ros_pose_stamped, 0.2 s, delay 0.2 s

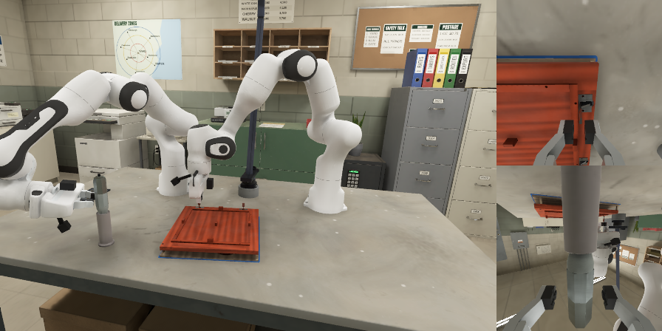R 584 -373 155, -51 84 -17, -86 -52 0, 54. L 303 -132 80, 0 -1 -100, -98 -17 0, 12. Camera 1290 263 494, -95 -20 -25, -21 98 3
right_pose: {position: {x: 0.5839, y: -0.3734, z: 0.1549}, orientation: {x: -0.666, y: 0.375, z: 0.561, w: 0.317}}
right_gripper: {position: 0.0538}
left_pose: {position: {x: 0.3030, y: -0.1321, z: 0.0804}, orientation: {x: 0.766, y: -0.643, z: 0.002, w: 0.004}}
left_gripper: {position: 0.0124}

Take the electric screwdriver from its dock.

right_pose: {position: {x: 0.5705, y: -0.3519, z: 0.1504}, orientation: {x: -0.667, y: 0.375, z: 0.561, w: 0.316}}
left_pose: {position: {x: 0.3152, y: -0.0786, z: 0.1270}, orientation: {x: 0.851, y: -0.525, z: 0.000, w: 0.007}}
